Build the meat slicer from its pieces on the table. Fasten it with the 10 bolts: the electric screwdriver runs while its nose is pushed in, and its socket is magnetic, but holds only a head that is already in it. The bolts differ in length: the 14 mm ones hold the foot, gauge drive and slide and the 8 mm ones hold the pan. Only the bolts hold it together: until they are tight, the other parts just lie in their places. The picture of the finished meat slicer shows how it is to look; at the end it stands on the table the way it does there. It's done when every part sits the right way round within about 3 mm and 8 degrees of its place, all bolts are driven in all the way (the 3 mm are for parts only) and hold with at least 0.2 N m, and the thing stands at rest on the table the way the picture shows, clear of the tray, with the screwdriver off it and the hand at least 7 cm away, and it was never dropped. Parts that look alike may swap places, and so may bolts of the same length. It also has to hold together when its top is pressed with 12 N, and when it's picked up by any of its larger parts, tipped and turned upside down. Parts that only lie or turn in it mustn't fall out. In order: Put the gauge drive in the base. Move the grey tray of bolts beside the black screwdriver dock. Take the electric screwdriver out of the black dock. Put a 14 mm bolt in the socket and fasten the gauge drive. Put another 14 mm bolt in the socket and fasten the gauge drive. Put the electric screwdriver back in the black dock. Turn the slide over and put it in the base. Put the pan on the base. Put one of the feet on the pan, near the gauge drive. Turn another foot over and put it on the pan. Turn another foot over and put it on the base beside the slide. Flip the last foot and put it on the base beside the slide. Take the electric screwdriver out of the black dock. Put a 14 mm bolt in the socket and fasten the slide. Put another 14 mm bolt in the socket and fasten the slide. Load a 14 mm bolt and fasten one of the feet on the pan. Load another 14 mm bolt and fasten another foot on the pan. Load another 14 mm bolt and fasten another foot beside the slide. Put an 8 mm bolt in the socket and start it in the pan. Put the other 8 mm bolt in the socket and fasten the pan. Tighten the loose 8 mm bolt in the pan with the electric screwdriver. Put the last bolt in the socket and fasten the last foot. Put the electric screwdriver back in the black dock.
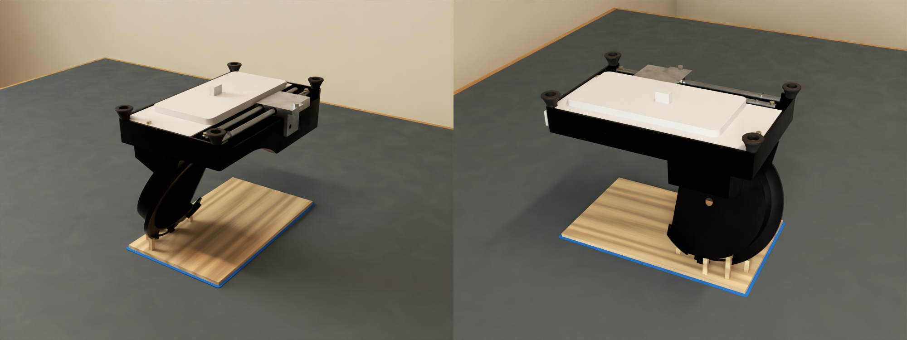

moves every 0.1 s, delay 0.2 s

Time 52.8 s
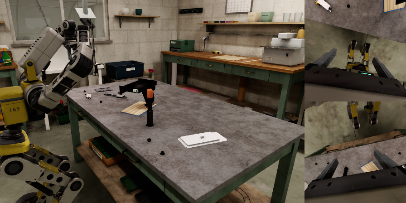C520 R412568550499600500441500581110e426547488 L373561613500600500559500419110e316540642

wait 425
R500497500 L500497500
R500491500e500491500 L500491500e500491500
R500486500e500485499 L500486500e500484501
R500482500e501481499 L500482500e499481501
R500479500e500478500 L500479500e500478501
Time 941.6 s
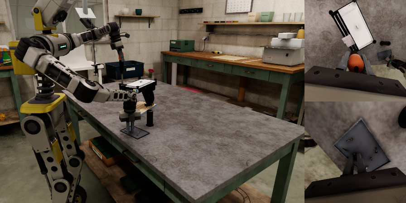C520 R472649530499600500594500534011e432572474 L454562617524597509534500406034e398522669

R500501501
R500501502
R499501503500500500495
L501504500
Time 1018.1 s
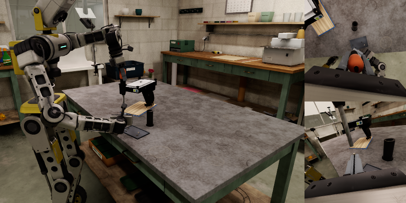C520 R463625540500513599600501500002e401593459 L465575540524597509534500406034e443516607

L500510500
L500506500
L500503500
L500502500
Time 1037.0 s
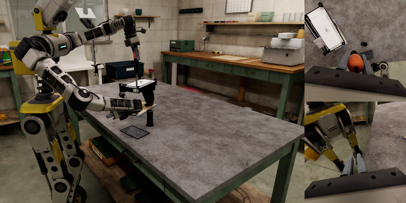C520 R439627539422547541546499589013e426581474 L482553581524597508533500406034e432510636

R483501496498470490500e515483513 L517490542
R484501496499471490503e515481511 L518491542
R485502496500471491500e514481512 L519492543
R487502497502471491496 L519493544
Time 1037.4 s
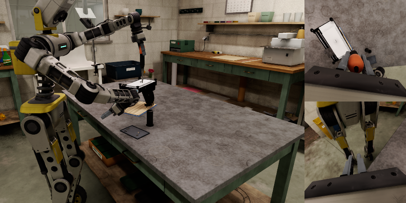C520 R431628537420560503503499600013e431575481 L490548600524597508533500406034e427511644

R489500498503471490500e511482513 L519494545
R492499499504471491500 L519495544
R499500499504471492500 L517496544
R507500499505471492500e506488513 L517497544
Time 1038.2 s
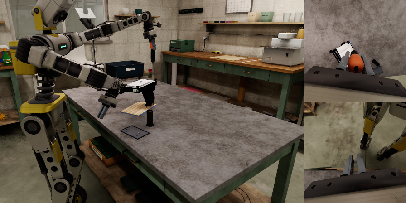C520 R430629535462581456423499564012e439562491 L506545640524597508533500406034e425513647

R520500499509471496500 L509509517
R521500500510471497496e505486492 L505509509
R521501500510471498500 L502508503
R520500501510471499500 L500505501
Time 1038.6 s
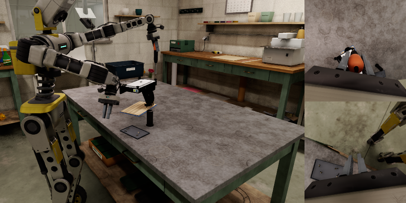C520 R439629534488589456403499524015e441557491 L511549650524597508533500406034e428515644

R520500501510471501505 L499501499
R519500502510470502500
R518501503509471502500
R517501502509471504500e501490484
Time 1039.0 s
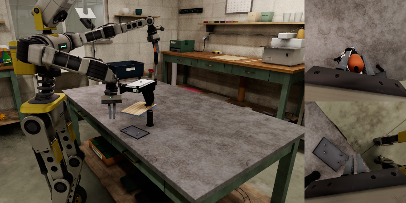C520 R448629535505595469402498479010e443552485 L511551651524597509533500406034e428516645

R516500501509470505500 Le499496499
R516499500508471506500
R516499500507471506500
R515500501507472507500
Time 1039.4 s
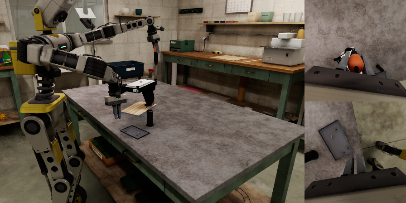C520 R455630536509599486422499438010e443548478 L511551651524597509533500406034e428516645

R512500500505475507500
R509499500504480505500
R506499500503486503500
R504500500501492502500
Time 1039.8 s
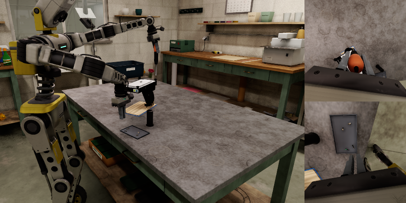C520 R462629536502600498452499412010e442547473 L511551651524597509533500406034e428515645

hold
hold
R499500500500500500500
hold
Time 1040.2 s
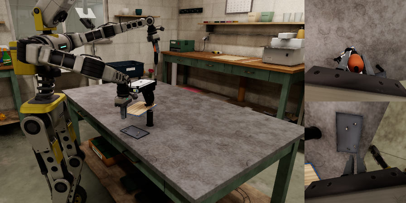C520 R463629536499600500461500408010e442547472 L511551651524597509533500406034e428515645

hold
hold
hold
hold
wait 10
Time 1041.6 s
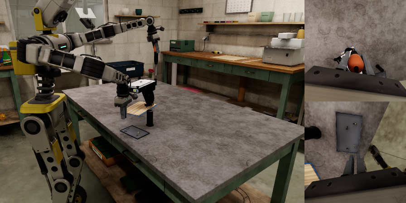C520 R463629536499600500461500408010e442547472 L511551651524597509533500406034e428515645

hold
hold
hold
hold
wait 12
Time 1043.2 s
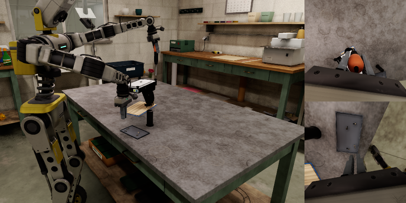C520 R463629536499600500461500408010e442547472 L511551651524597509533500406034e428515645

hold
hold
hold
hold
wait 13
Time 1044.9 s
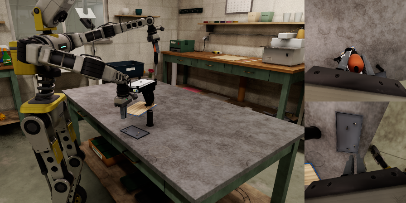C520 R463629536499600500461500408010e442547472 L511551651524597509533500406034e428515645

hold
hold
hold
hold
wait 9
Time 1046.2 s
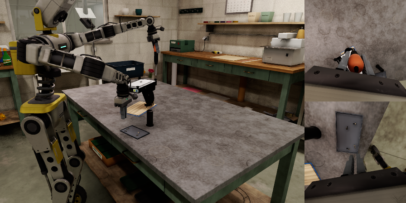C520 R463629536499600500461500408010e442547472 L511551651524597509533500406034e428515645

hold
hold
hold
hold
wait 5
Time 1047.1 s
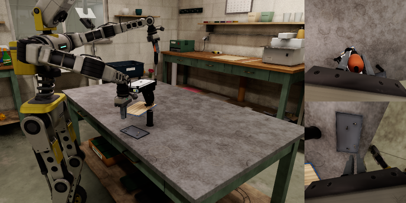C520 R463629536499600500461500408010e442547472 L511551651524597509533500406034e428515645

hold
hold
hold
hold
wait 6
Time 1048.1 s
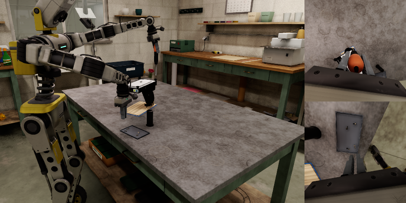C520 R463629536499600500461500408010e442547472 L511551651524597509533500406034e428515645

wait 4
R500506500 L500502500
R501514500 L499506500
R501524500 L499509500
R501531500500501500500e498515509 L498508500
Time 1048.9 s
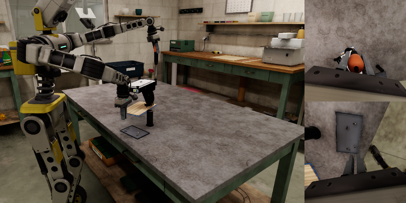C520 R463631536499600500461500408010e442548473 L511552651524597509533500406034e428515645

R500531500 L499505500
R500525500 L499503500
R499517500 L500502499
R500511499 L500501499
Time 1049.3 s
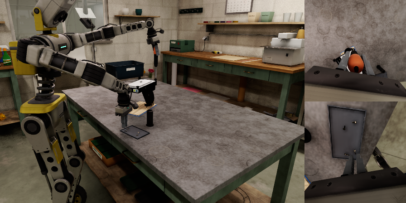C520 R463644536499600500460499408010e441554476 L511556651524597509533500406034e427517646

R500507499 L500501499
R500504500
L499502500
hold
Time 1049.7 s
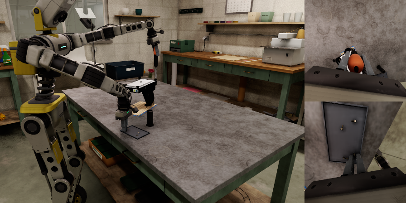C520 R463648536499600500460500408010e440558478 L511556651524597509533500406034e427518647

hold
R499501501500500500503
R499501501501500500503
hold
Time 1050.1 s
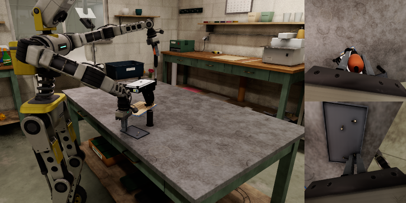C520 R463649536500600500460500408010e440558478 L511556651524597509533500406034e427518647

R499502500500500501496
R499502500500500501495
hold
hold
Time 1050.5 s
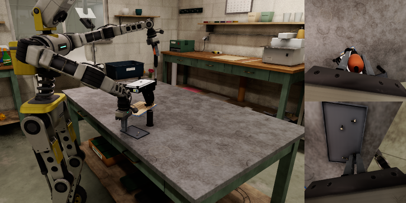C520 R463648536499600500460499408006e440558478 L511556651524597509533500406034e427518647

R501501502
R502501502
R504501502
R506501501
R507501500
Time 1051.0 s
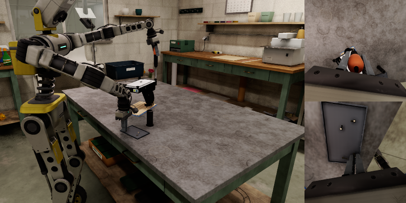C520 R463649536499600500460499408006e440558478 L511556651525597509533500406034e427518647

R508501499500500499500
R507501499
R505500500
R505500500 L500501500
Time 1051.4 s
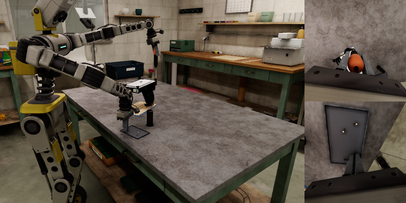C520 R466649536499600500460500408005e440558478 L511556651524597509533500406034e427518647

R504500500500500500504
hold
hold
R500499499
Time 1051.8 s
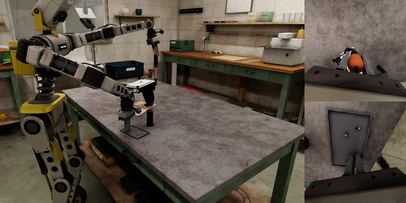C520 R468649536499600500460500408008e440559479 L511556651524597509533500406034e427518647

R500497499
R500489500
R500480500
R500471500e504481492
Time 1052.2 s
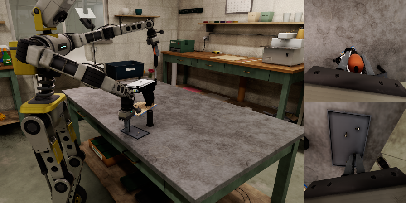C520 R468648535499600500460500408008e440558478 L511556651524597509533500406034e427518647

R499465501
R499468501
R500477501
R501487501
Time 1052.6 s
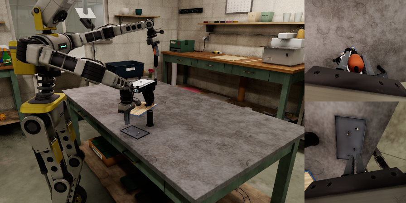C520 R467636535499600500460500408008e442551475 L511556651524597509533500406034e427517647

hold
R500500500
hold
hold
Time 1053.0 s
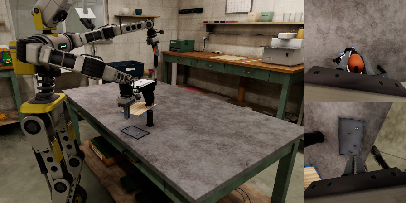C520 R467629536499600500460500408008e442548474 L511556651524597509533500406034e427517647

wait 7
L500500500
L500498500
L499497499
L499496499
hold
L500499500
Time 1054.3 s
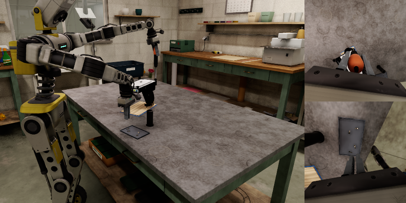C520 R467630536499600500460500408008e442548474 L511556651524597509533500406034e427517647

L500501500
L500502500
L500501500
hold
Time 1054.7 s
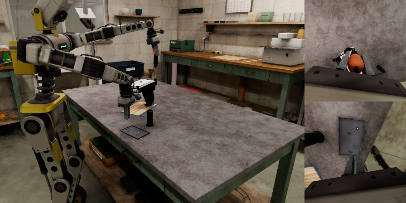C520 R467630536499600500460500408008e442548474 L511556651524597509533500406034e427517647

hold
L499499500
hold
hold
hold
